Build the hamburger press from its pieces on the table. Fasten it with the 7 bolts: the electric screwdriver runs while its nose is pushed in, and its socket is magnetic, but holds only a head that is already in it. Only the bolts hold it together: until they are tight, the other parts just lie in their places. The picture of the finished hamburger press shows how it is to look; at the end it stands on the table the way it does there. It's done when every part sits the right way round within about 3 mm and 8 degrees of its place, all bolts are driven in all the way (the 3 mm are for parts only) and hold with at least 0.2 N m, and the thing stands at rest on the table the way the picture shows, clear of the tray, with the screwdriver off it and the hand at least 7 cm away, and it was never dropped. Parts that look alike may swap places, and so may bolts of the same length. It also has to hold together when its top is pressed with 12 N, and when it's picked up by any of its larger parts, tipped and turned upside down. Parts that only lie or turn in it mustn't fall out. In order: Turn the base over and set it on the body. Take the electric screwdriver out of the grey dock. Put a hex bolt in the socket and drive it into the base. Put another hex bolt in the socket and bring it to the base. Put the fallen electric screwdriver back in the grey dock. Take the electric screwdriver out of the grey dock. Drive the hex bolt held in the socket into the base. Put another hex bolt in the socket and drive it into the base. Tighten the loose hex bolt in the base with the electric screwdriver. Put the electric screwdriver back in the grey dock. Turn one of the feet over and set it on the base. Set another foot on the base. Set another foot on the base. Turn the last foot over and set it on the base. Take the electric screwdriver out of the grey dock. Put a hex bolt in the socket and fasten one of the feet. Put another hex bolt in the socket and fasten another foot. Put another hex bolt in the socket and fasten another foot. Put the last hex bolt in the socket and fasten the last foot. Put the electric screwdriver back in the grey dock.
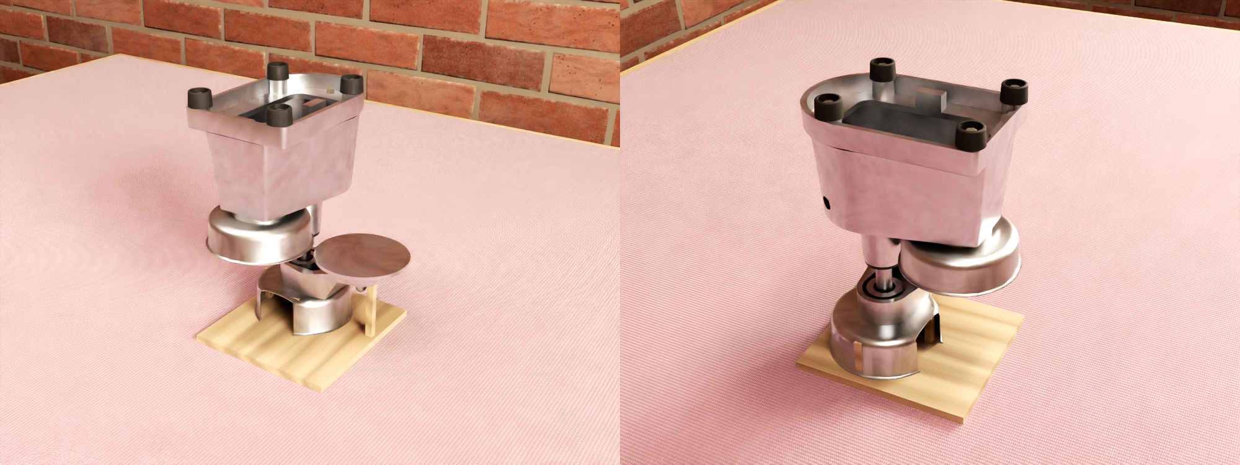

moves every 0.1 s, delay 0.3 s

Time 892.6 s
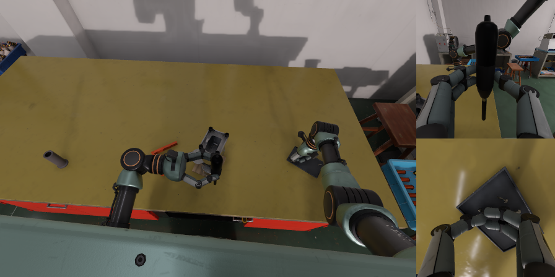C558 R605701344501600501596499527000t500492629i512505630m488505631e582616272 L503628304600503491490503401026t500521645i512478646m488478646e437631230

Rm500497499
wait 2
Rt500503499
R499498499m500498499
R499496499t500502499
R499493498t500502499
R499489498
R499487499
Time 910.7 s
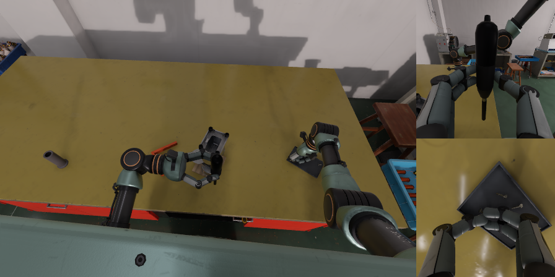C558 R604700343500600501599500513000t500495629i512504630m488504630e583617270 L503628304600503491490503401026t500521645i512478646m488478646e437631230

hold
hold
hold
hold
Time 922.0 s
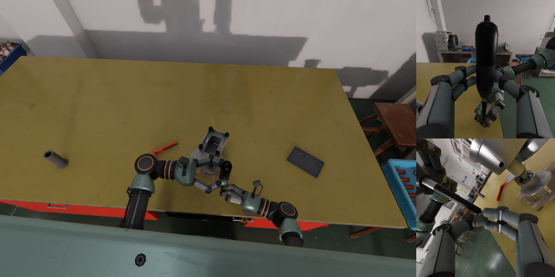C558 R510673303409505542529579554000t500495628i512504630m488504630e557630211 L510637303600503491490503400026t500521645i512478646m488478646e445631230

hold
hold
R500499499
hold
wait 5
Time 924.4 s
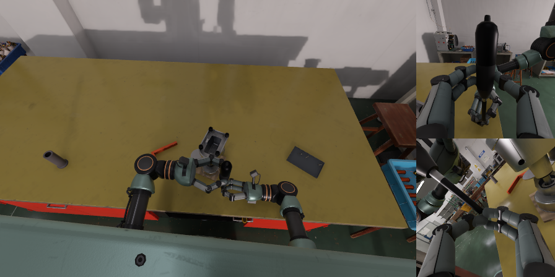C558 R510672302401503511509575566000t500495628i512504630m488504630e561632227 L510637303600503491490503401026t500521645i512478646m488478646e445631230

R500504500
R499503498
hold
hold
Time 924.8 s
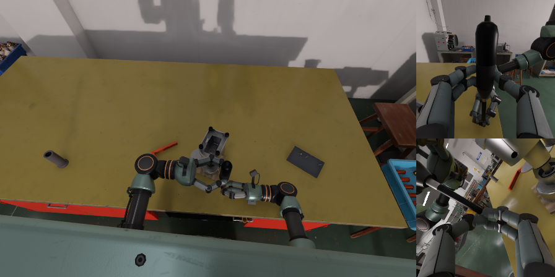C558 R510673302401502511509579561000t500495628i512503630m488504630e561632228 L510637303600503491490503400026t500521645i512478646m488478646e445631230

hold
hold
Rt500502499i500499499m500499499
Rt500498500i500503500m500503500
Rt500492501i500508501m500508501
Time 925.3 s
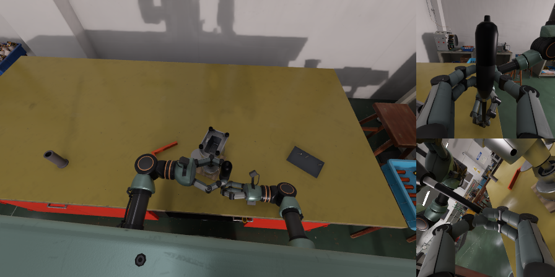C558 R510673302401503511509578561000t500495629i512504630m488504630e560632228 L510637303600503491490503400026t500521645i512478646m488478646e445631230

Rt500490502i500510501m500510501
Rt500492501
hold
hold
hold
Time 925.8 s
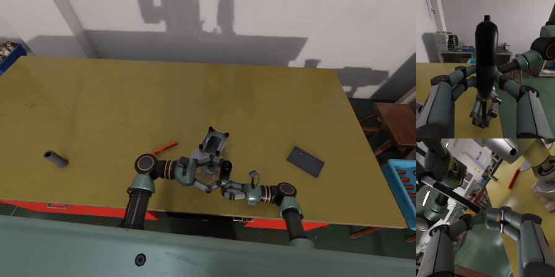C558 R510673302401503511509578561007t500487630i512511631m488511631e560632228 L510637303600503491490503401026t500521645i512478646m488478646e445631230

hold
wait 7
R500500499 L499497499
R500502499 L499495499
R500504500 L500493499
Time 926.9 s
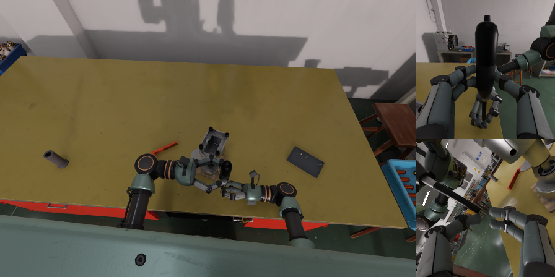C558 R510673302401503511509578561012t500485630i512514631m488514631e560632228 L510637303600503491490503400026t500521645i512478646m488478646e445631230

R500504500501500500500t500497500i500504500m500504500 L500490499
R501501502502500500500t500494500i500506500m500506500 L500485498
R503497505503499500500t500497500i500503500m500503500 L500480498
R506489509505499500500t500490500i500510500m500509500 L501476499
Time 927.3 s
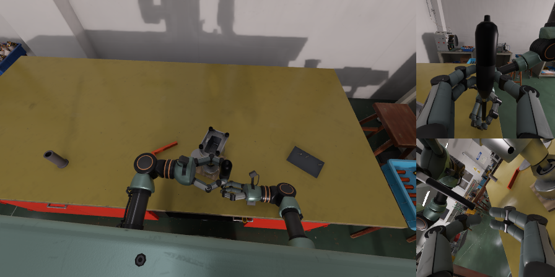C558 R510675302401503511509578562013t500484630i512514631m488515631e561632229 L510635303600503491490503401026t500521645i512478646m488478646e446631230

R508482512508499500500t500497500i500503500m500503500 L501473500
R511473517511499499500t500490501i500510500m500510500 L501469500
R513467521512499499500t500491500i500509500m500510500 L500469498
R513462523513498500500 L499469499
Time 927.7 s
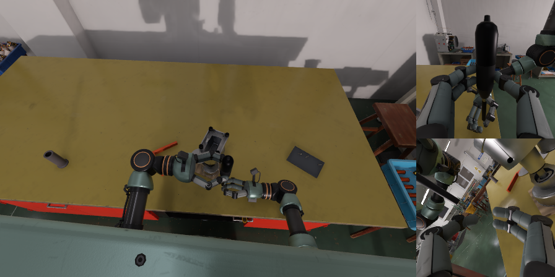C558 R512671305401502510508574567029t500476630i512522631m488522631e562632231 L510626303600503491491503400026t500521645i512478646m488478646e447631230

R514459526515498501500 L499470503500501499500
R516459528516498500500 L501474512
R517459529516498500500 L503480522
R517461528515498500500 L506488533
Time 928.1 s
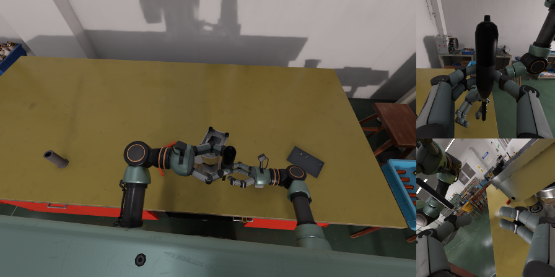C558 R518657315400501508507560580046t500468630i512531631m488531631e566632236 L510614304599503490490503401026t500521645i512478646m488478646e449631233

R518459528515499500500 L507493541500501500500
R517457526516499500500 L509495546
R516456525516498500500 L510496549500501500500
R515458526515498500500 L509498549
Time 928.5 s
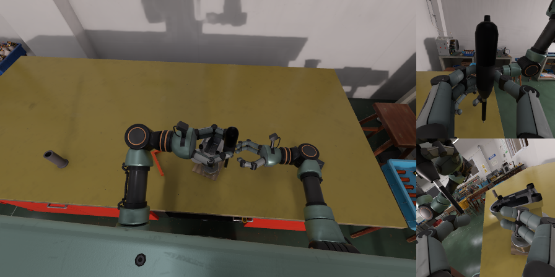C558 R525640327400500506505541591047t500467630i512531631m488532631e573629246 L512608316599502489489503401026t500521645i512478646m488478646e450631247

R515458529515498501500 L508499548500500500500
R513460527515498500500 L506501541500500500500
R510460525515499500500 L505501535
R502467518512499500500 L503502523500500500500
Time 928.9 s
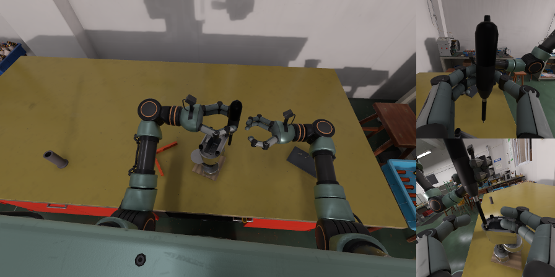C558 R532623338400499503503520598047t500467630i512531631m488532631e578624258 L516608337599502487487502401026t500521645i512478646m488478646e451627267

R495473513509499500500 L501501512
R486483507505499500500 L499500503
R482491503503500500500
R483496500 L499498499
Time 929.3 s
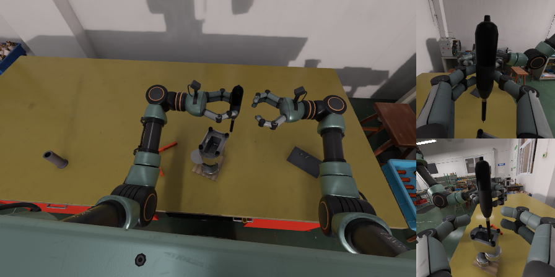C558 R534610346400500501501502600047t500467630i512531631m488532631e579619268 L518609347599502486486502401026t500521645i512478646m488478646e451623277

R487499499
hold
hold
R500499498
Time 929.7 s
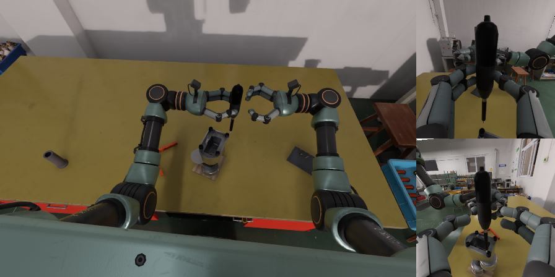C558 R528608348400500501501500600047t500467630i512531631m488532631e575619270 L518609348599502487487502401026t500521645i512478646m488478646e452623278

hold
hold
hold
hold
hold
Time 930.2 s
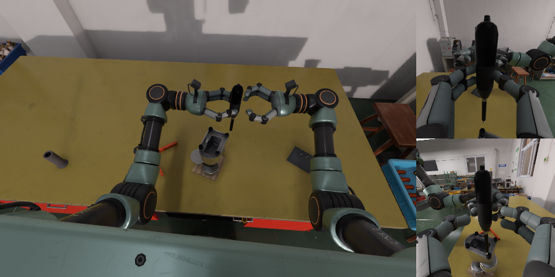C558 R527608347400500501501500600047t500467630i512531631m488532631e574619270 L518609348599502487487502401026t500521645i512478646m488478646e451623278

hold
hold
hold
hold
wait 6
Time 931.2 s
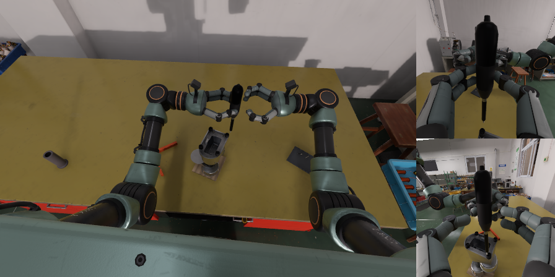C558 R527608347400500501501500600047t500467630i512531631m488532631e574619270 L518609348599502487487502401026t500521645i512478646m488478646e451623278

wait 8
L499500499
L498503499
L497506500
L496507500
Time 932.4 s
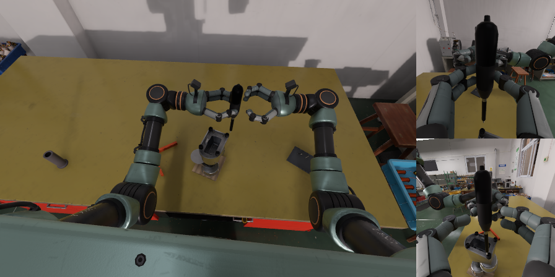C558 R527608347400500501501500600047t500467630i512531631m488532631e574619270 L518609348599502487487502401026t500521645i512478646m488478646e451623278

L495508501
L495508501
L496505500
L497503499
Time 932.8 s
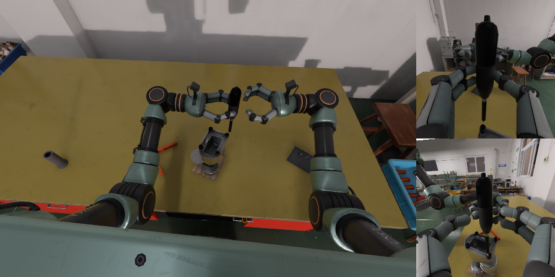C558 R527608347400500501501500600047t500467630i512531631m488532631e574619270 L517613349599502487487502401026t500521645i512478646m488478646e450623278

hold
hold
hold
hold
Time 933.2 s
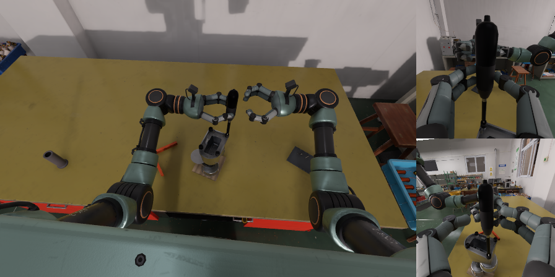C558 R527608347400500501501500600047t500467630i512531631m488532631e574619270 L516615349599502487487502401026t500521645i512478646m488478646e449623278

hold
hold
hold
hold
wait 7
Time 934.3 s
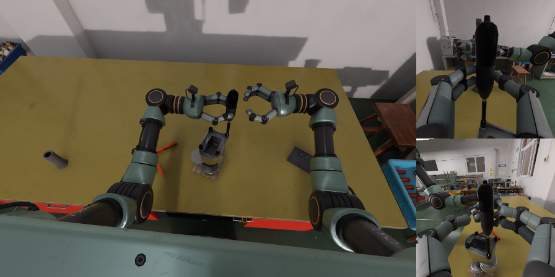C558 R527608347400500501501500600047t500467630i512531631m488532631e574619270 L516615349599502487487502401026t500521645i512478646m488478646e449623278

L499500499
L498502499
hold
L499500498
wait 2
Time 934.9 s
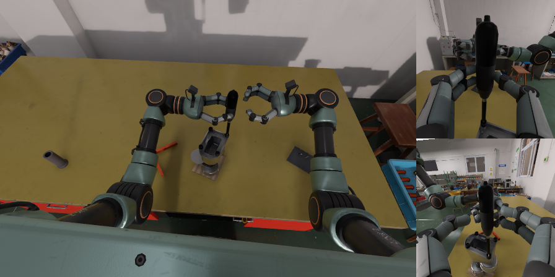C558 R527608347400500501501500600047t500467630i512531631m488532631e574619270 L515616349599502487487502401026t500521645i512478646m488478646e449623278

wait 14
L499498499
L499498500
L499499500
L499501499
L500502498
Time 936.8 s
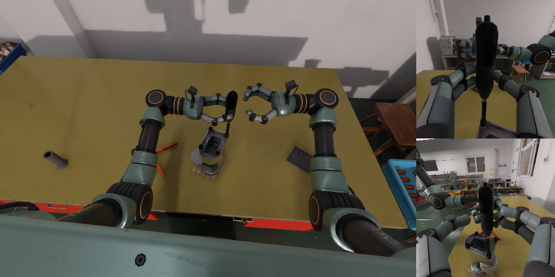C558 R527608347400500501501500600047t500467630i512531631m488532631e574619270 L515616349599502487487502401026t500521645i512478646m488478646e449623278

L500502498
L500501499
L499501499
hold
